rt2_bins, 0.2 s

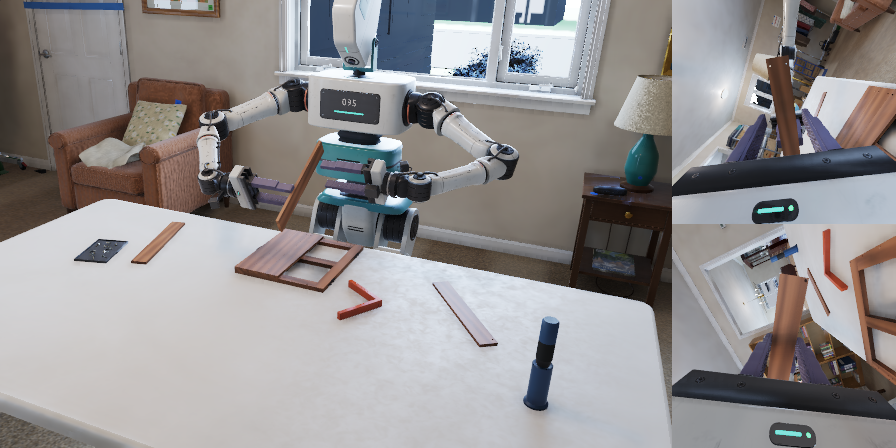R 539 -3 221, -2 100 0, -49 -1 -87, 44. L 458 70 269, 3 -100 0, -50 -1 -87, 66. Base. Camera 1922 715 767, -86 -36 -37, -40 92 3

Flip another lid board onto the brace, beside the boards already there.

0 128 128 128 128 128 128 193 128 119 128 128 128 127 124 128 128 128
